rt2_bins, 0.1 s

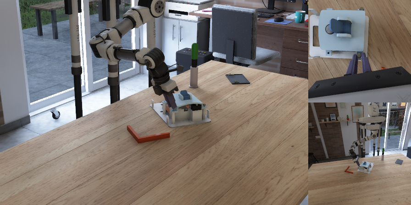R 609 -337 92, 16 34 -93, 95 -31 5, 13. Base. Camera 1583 -1710 779, -57 73 -37, 79 61 0

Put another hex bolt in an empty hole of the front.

0 128 129 127 128 128 128 254 128 128 128
